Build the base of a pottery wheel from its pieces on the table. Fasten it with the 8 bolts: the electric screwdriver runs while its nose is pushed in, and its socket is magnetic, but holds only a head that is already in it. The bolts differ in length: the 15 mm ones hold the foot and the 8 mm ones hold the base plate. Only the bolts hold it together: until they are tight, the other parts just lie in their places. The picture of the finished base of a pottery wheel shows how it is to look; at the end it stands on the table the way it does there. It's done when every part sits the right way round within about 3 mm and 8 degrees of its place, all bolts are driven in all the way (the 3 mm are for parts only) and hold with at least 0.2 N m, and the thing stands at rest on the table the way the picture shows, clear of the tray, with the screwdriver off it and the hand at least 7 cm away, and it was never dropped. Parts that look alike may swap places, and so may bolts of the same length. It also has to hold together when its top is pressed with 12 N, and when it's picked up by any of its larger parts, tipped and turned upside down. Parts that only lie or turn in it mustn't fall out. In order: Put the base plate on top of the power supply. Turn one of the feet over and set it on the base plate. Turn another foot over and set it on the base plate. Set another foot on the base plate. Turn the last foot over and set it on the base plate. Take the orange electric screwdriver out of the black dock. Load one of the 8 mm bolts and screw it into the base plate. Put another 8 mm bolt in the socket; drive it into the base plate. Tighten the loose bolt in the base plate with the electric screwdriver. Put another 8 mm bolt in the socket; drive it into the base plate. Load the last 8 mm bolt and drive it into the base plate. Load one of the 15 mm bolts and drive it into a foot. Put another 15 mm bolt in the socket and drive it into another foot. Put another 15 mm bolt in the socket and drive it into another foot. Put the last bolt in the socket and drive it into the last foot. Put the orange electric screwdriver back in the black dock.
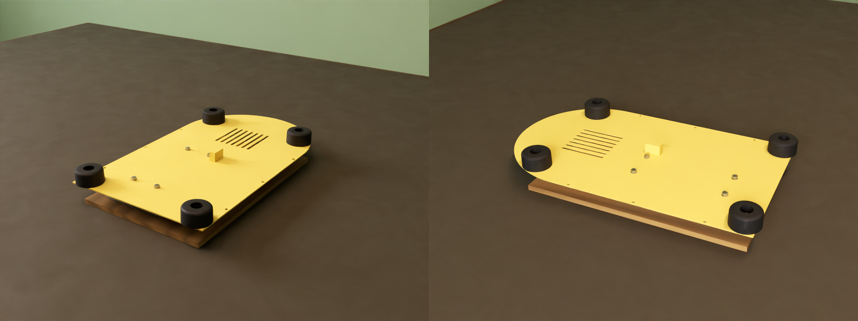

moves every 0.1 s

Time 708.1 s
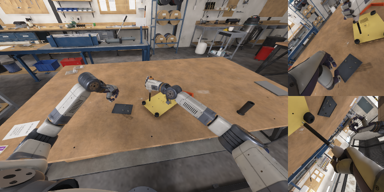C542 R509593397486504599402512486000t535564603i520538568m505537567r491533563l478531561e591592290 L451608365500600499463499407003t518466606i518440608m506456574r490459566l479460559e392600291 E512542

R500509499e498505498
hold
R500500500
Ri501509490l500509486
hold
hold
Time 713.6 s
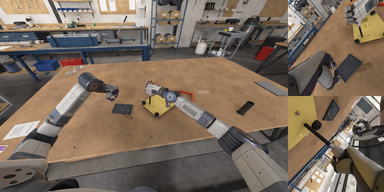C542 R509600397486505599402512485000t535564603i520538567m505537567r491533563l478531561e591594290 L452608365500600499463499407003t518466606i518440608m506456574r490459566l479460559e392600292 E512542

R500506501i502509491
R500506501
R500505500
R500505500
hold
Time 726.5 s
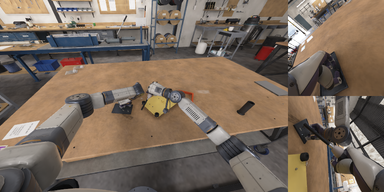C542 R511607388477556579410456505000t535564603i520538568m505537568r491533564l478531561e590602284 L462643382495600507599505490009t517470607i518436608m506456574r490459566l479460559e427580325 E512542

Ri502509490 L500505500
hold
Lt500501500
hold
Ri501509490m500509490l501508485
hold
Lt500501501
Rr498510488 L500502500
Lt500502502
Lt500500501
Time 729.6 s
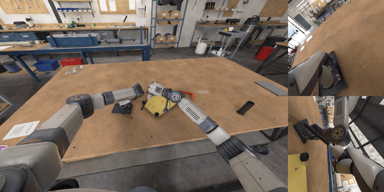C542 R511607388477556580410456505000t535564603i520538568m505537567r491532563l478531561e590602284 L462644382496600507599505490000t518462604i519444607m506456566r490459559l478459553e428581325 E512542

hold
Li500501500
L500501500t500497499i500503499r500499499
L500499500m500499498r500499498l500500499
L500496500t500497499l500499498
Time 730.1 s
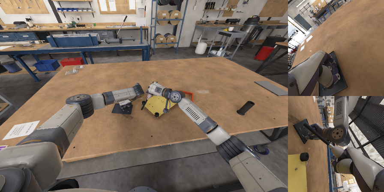C542 R511607388477556579410456505000t535564603i520538568m505537567r491532563l478531561e590602284 L462644382495600507599505490000t518460604i519446606m506456566r490458558l478459553e428581324 E512542

L500491500i500503499m500499498r500499498
Ri502509490 L500486498t500497499m500500498
Rl501509486 L500481496
L499480494t501496499m500500499
Ri501509490 L499482495i501503499
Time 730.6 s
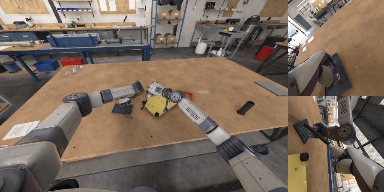C542 R511607388477556580410456505000t535564603i521538567m506537567r491533563l479531561e590602284 L462637380496600507599505490000t518460605i519446607m506455563r490457556l478458551e425578325 E512542

L499487496
Li501504498
Lt500496498
Rr499511490l500508487
hold
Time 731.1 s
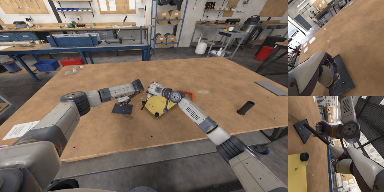C542 R511607388477556579410456505000t535564603i520538567m506537567r491533563l479531561e590602284 L462634379496600507599505490000t518459605i519446607m506455563r490457556l478458551e424577325 E512542

hold
Ri500509490
Rr498510489
Rl500508486
hold
hold
hold
hold
Ri501509490
hold
hold
Rr499510489
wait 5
L500500499499501499500
L500500498498503498500
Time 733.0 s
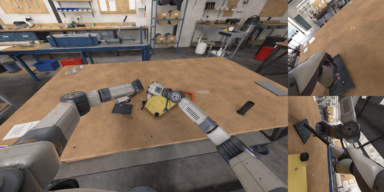C542 R511607388477556579410456505000t535564603i520538568m505537567r491533564l478531561e590602284 L462634379496600506599505490000t518459605i519446607m506455563r490457556l478458551e424577325 E512542

L501500496494508496500
L501500495491513494500
Rl500508486 L502499494488517493500
Rr499510488 L502499493485520491500e485492497
Ri502509490 L503499492483522490500
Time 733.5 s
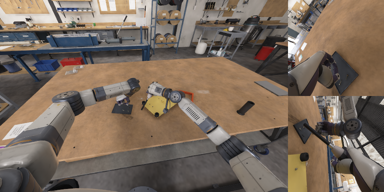C542 R511607388477556580410456505000t535564603i520538568m505537567r491533563l478531561e590602284 L463634376507599486593488464000t518459605i519446607m506455563r490457556l478458551e418576323 E512542

L503500491483523489500
L503500491484523489500
L503501491485524490500
Ri501509490 L503501491486525490500
L504500491488526489500
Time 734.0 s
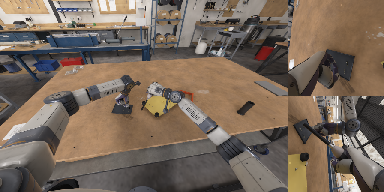C542 R511607388477556579410456505000t535564603i520538567m506537567r491532563l478531561e590602284 L465634370512589456567460437000t518459605i519446607m506455563r490457556l478458551e413574322 E512542

L504500491491526488500
L505500490492526488500e488498495
L505501489493527488500
L505500490493527487500
Ri500509490 L504500490494527487500
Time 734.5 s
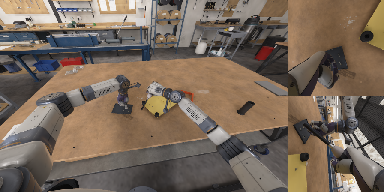C542 R511607388477556579410456505000t535564603i520538567m506537567r491532563l478531561e590602284 L468634364506580440523441423000t518459605i519446607m506455563r490457556l478458551e408574319 E512542

L504500490495527488500
Rr499510489 L505501489497527488500
L505500489499527488500
L505500489501527488500
L505499488503527488500
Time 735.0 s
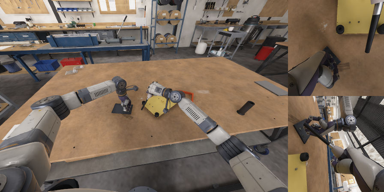C542 R511607388477556579410456505000t535564603i520538568m505537567r491532563l478531561e590602284 L470634359493579438473439425000t518459605i519446607m506455563r490457556l478458551e404576316 E512542

L505499488504527488500e489501492
L504500487504527488500
L504499488505528488500
L504499489505527488500
Ri501509490 L504498489506527488500
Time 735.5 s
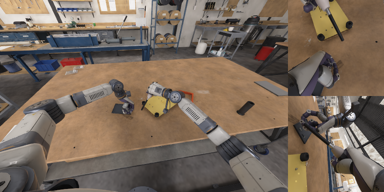C542 R511608388477556579410456505000t535564603i520538568m505537567r491532563l478531561e590602284 L471634354484586451430455444000t518459605i519446607m506455563r490457556l478458551e399578312 E512542

L504499488507527488500t501495497
L503499487510526488500
L504499486511526488500
L503498486512525489500
L503499487513525489500
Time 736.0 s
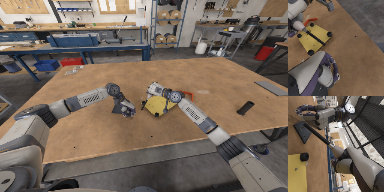C542 R511608388477556579410456505000t535564603i520538568m506537567r491532563l478531561e590602284 L473634348485596475405479476000t518459605i519446607m506455563r490457556l478458551e394580307 E512542

R498500498 L502500487513525489500e486499488
R495502494 L502500487513525489500
R492505490 L502500487513524489500
R490507487 L502500487514524489500
R488508485 L502500486516523489500
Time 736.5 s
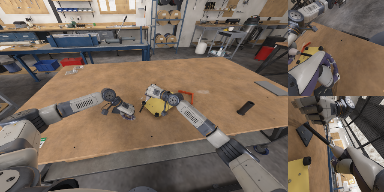C542 R507610384477556579410456505000t535564603i520538568m506537567r491532563l478531561e590604282 L475634343499600503401499516000t518459605i519446607m506455563r490457556l478458551e387581301 E512542

R487509484 L501500486517522488500
R486510482l501508485 L501500485518522488500
R485511481i502509490 L501501485519521488500
R485511482 L502501486519521489500
R485511483 L502502487518520489500
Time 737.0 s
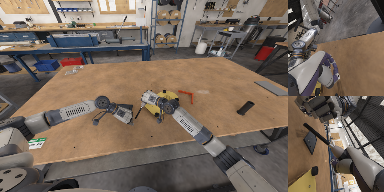C542 R500615375477556580410456505000t535564603i521538567m506537567r491532563l478531561e587610278 L477634337525592530415507552000t518459605i519446607m506455563r490457556l478458551e380581292 E512542

R487511485r498511490 L501506488516518490500
R488511486m499509491 L501511490513515492500i500504499
R490509488i501509490 L501513493509510494500
R492507490 L501515496506506496500
R494506492 L501513498503503498500
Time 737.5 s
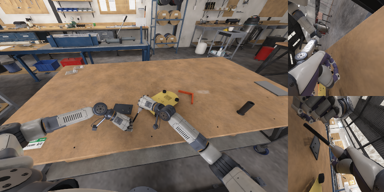C542 R495620369477556580410456505000t535564603i520538567m505537568r491533564l478531561e583616273 L478639334542582539427505568000t518460606i519447608m506455563r490457556l478458551e378583287 E512542

R495505494l500508486 L500509499
R496504495i500509490 L500504500
R498502497
R499501498m500509490r499510489
hold
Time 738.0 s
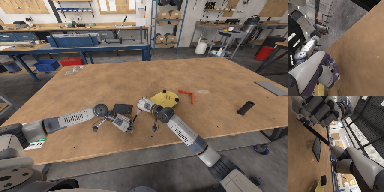C542 R494622368477556580410456505000t535564603i520538568m505537568r491533564l478531561e582618271 L478641334542582539427505568000t518460606i519447608m506455563r490457556l478458551e378585287 E512542

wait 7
Ri501509489
Rm500509490
hold
hold
hold
R499499499
hold
Rl501509486
R499500499
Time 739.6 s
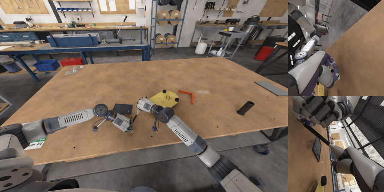C542 R493622368477556580410456505000t535564603i520538567m505537567r491533564l478531561e582618271 L478641334542582539427505568000t518460606i519447608m506455563r490457556l478458551e378584287 E512542

R498502497
R497503497
R497504497 Li501504498
R496504497i502509490
R496505496l500508486
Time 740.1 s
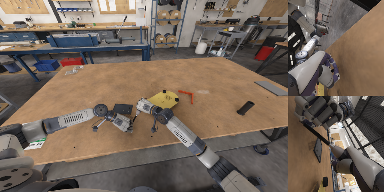C542 R492623367476556579410456505000t535564603i520538567m505537567r491533564l479531561e581619270 L478641333542582539427505568000t519460606i519447608m506455563r490457556l478458551e378584287 E512542

R496505496
R496505496i501509490 L501499501
R496504497
hold
hold
